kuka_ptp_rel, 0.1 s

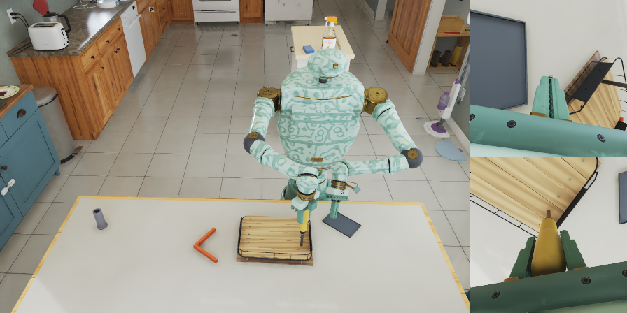R joints 91 16 -84 65 118 -109 39, 586 -96 201, 1 1 -100, -71 70 0, 34. L joints 72 28 -104 118 45 -91 -6, 445 51 75, 60 -15 -78, 51 -69 52, 2. Torso joints 322. Base. Camera 1642 -248 1305, -79 -8 -60, -7 100 -4

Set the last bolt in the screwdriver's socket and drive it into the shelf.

R: PTP_REL {A1 0.32, A2 0.13, A3 0.03, A4 0.27, A5 0.31, A6 -0.26, A7 0.27}
R: GRIP(0.3)
L: PTP_REL {A1 1.67, A2 -1.27, A3 -3.55, A4 -0.73, A5 -6.15, A6 -0.87, A7 -1.66}
L: GRIP(2.9)
SET_torso({t1 -2.3})
